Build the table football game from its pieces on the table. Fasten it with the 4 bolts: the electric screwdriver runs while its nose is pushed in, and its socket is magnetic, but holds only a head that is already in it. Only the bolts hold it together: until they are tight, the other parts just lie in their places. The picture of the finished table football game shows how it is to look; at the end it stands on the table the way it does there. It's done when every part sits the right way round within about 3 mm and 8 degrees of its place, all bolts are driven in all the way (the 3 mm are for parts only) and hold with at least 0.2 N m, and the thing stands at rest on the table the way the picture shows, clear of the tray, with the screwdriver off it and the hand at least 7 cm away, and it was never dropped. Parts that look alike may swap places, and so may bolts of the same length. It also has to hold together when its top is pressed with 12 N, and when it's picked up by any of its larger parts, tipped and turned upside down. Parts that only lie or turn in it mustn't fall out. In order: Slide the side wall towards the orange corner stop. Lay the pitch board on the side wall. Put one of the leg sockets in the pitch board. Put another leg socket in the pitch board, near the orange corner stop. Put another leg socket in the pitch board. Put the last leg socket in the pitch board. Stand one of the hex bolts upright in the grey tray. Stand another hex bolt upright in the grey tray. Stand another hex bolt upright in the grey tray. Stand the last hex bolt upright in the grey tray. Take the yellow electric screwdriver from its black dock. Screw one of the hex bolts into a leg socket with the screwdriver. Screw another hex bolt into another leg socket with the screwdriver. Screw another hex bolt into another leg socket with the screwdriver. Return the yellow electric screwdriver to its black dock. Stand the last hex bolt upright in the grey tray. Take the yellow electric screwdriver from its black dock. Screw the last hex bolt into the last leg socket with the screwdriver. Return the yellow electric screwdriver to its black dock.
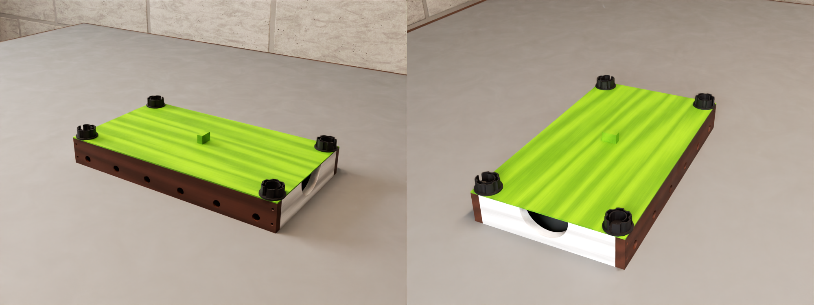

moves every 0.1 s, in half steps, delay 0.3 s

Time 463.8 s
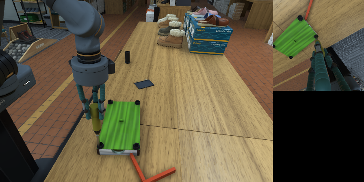C534 R462598358494600499506499400034e414493361

R542508499498500520500
R540510498498498520500
R538508499498500518500
R532508498499500516500
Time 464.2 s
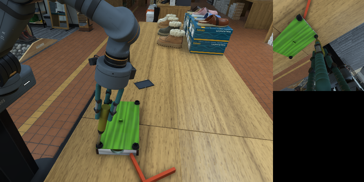C534 R470599358474597499506501400034e433503362

R526508498500500513500
R517506499501500511500
R511502499500500506500
R506498500
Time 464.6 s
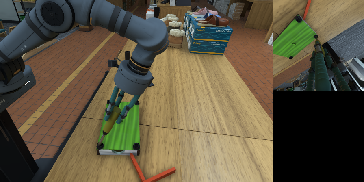C534 R477601358459591498507501400034e449519363

R502494501
R500492500
R504486501
R506478502
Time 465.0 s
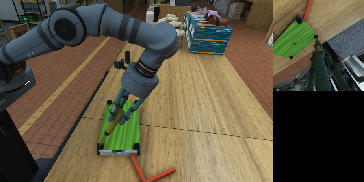C534 R480601358456590498506501400034e454527364

R500470500499500496500
R485464500500500487500
R470460501500500479500
R462460501501500475500
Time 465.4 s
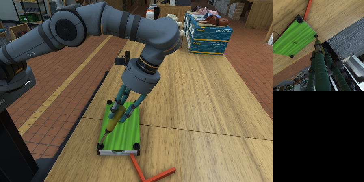C534 R481598358457590498506501400034e454527364

R466464502501500477500
R475474500500500485500
R485486502502500494500
R494494500
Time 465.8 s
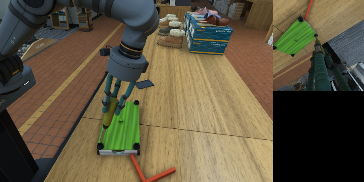C534 R475590358472596498507500400034e441509363

hold
hold
hold
hold
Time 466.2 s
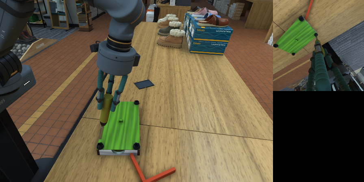C534 R472588358477597499507501400034e432502362

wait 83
B500505500
B500513500
B500522500
R500498506498500499500 B499530500
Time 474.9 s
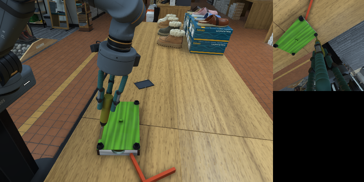C534 R472588358477597499507500400034e432502362

B499537500
B500544500
B500551500
B499557501
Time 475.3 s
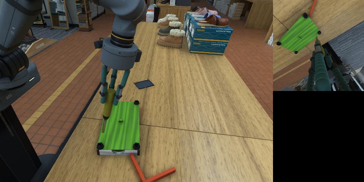C534 R473588368477597499507500400034e433502371

B499562501
B500566500
B499569500
B499570500
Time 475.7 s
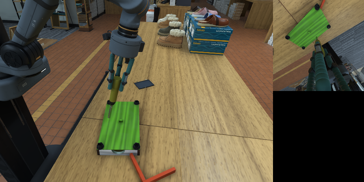C534 R476588391477597499507500400034e436502392

B500571500
B499571500
B499570501
R498498499 B500568501
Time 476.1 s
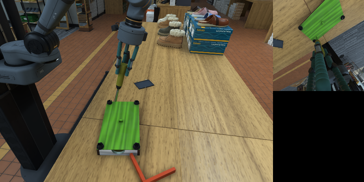C534 R480588421477597498507500400034e440502421

B500564500
B499560500
B499555500
B500549500
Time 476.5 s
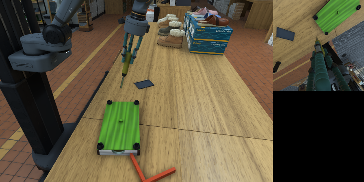C534 R485588451477597498507500400034e444502451

B500543500
B500536500
B500528500
B499520500
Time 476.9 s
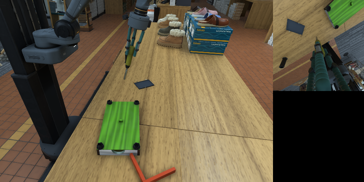C534 R488588473477597498507500400034e447502475

B499511500
hold
hold
hold
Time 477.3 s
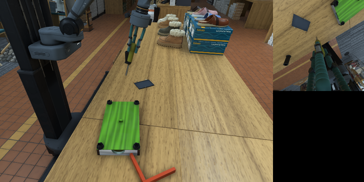C534 R489588484477597498507500400034e449502488

hold
hold
hold
hold
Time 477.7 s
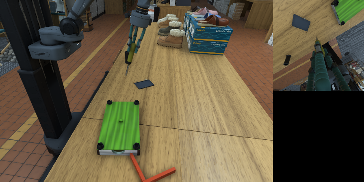C534 R489588484477597499507500400034e449502489

hold
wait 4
R504500499
R509504497501500498500
R521508494500502494500
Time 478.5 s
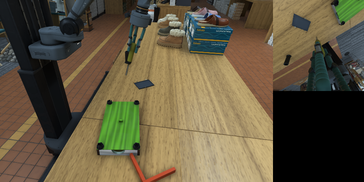C534 R489588484477597498507500400034e449502489

R534514492499502489500
R545520489500502487500
R553526485500504485500
R559528485500504481500
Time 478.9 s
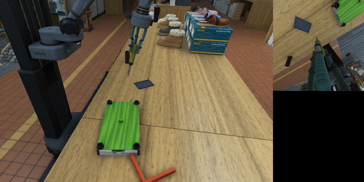C534 R493589483480598498506500400034e450503488

R561528486500504481500
R554528488499502483500
R543528488500502487500
R528524492500502492500
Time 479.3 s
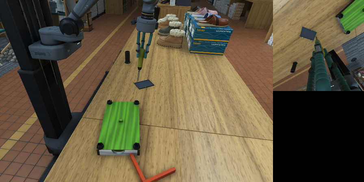C534 R504595481491600499503499400034e454506487

R514520496
R504514499
R501504498499500497500
hold
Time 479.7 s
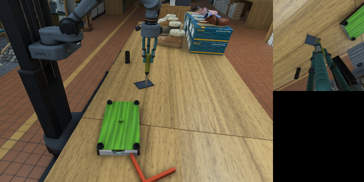C534 R512602478499600499502499400034e457509485

hold
R499498502
hold
hold
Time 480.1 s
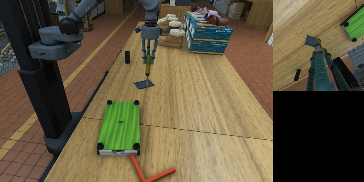C534 R513603478500600498502498400034e458510485

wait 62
R497498501
R494500506
R491502510
R488502511
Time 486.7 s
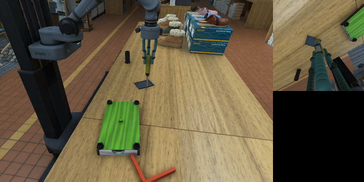C534 R513603478500600498502498400034e458510485

R491502510
R494502505
hold
hold
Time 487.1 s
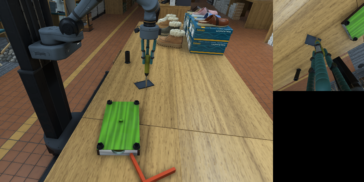C534 R511604480500600498502498400034e456508486

hold
hold
hold
hold
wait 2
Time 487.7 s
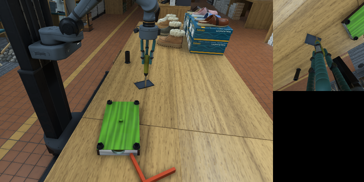C534 R510604480500600498502498400034e456508486

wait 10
R500500500
R499500502498500499500
R497500503
hold
hold
hold
hold
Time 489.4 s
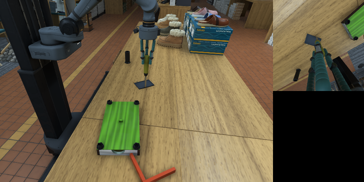C534 R510605481500600497502497400034e456508487

hold
R500498500
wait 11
R501498498
R501496496
R501496496502500501500
hold
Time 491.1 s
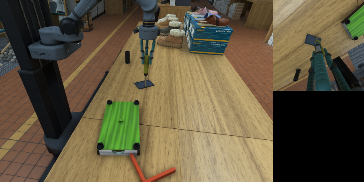C534 R510605481500600498502498400034e456508487

hold
hold
hold
hold
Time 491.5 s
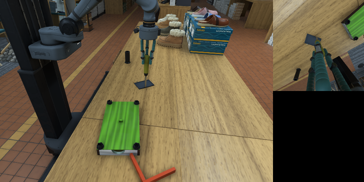C534 R511604480500600499502499400034e456508486

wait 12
R500502500
R501508498
hold
hold
hold
hold
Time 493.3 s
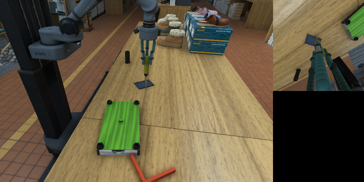C534 R511605480500600498502498400034e457509486

hold
hold
hold
hold
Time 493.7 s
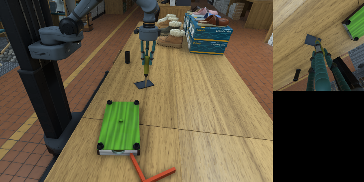C534 R511605480500600498502499400034e457509486

hold
hold
hold
hold
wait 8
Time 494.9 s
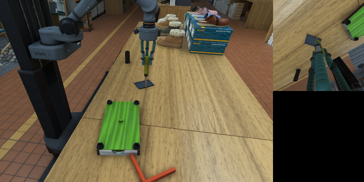C534 R511605480500600498502498400034e457509486

hold
hold
hold
hold
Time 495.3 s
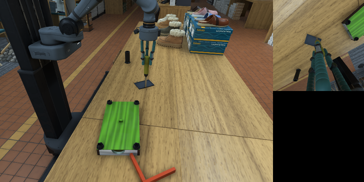C534 R511605480500600498502498400034e457509486

hold
hold
hold
hold
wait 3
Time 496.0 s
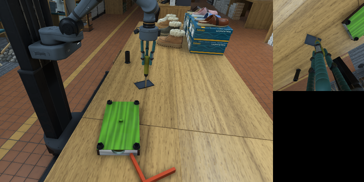C534 R511605480500600498502498400034e457509486

hold
hold
hold
hold
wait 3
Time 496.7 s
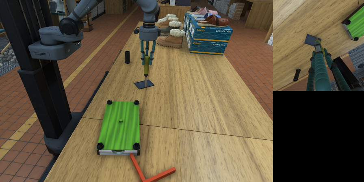C534 R511605480500600498502498400034e457509486

hold
hold
hold
hold
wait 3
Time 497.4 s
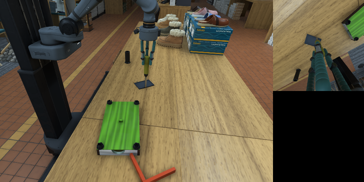C534 R511605480500600498502498400034e457509486

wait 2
R500498500
R500494500
R502488501
R502482501
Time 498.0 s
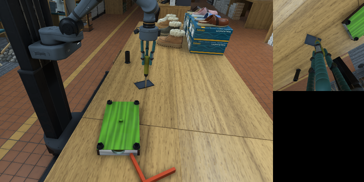C534 R511605480500600498502498400034e457509486

R502480501
R500480500
R500480500
R501476498
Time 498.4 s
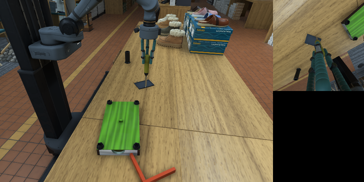C534 R511603480500600498502498400034e457509486

R497472484
R490468463
R486464439
R483464421
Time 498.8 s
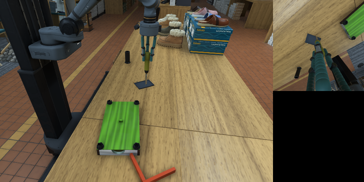C534 R511598480500600498502498400034e455507486

R482470411
R481476408
R477480407
R472484408
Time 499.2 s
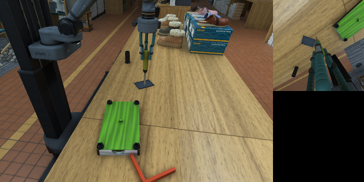C534 R508591466500600499502499400034e452506480

R470490409
R473496412
R476504421
R484510436
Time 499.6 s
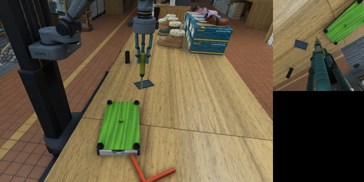C534 R502588446500600499502499400034e449506469

R490514459
R496516480
R499514496
hold
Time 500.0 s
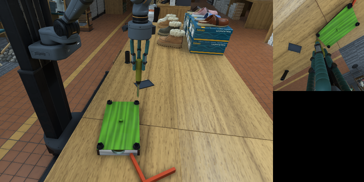C534 R498589430500600499502499400034e447508459

hold
hold
hold
hold
hold
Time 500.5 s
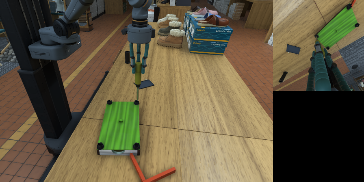C534 R498592429500600498502498400034e447509458

hold
hold
hold
hold
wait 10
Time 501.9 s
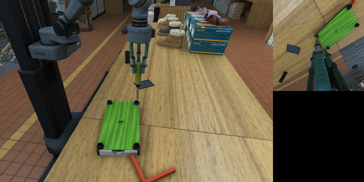C534 R498592429500600498502498400034e447509458

hold
hold
hold
hold
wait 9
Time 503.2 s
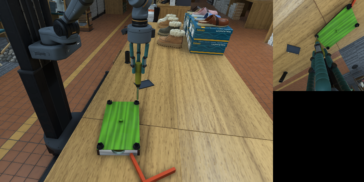C534 R498592429500600498502498400034e447509458

hold
hold
hold
hold
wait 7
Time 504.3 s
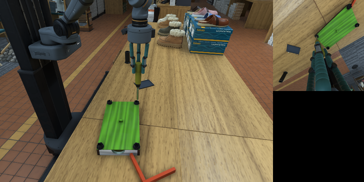C534 R498592429500600498502498400034e447509458

hold
hold
hold
hold
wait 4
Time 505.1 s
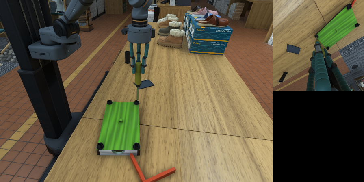C534 R498592429500600498502498400034e447509458

hold
hold
hold
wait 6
R500500500
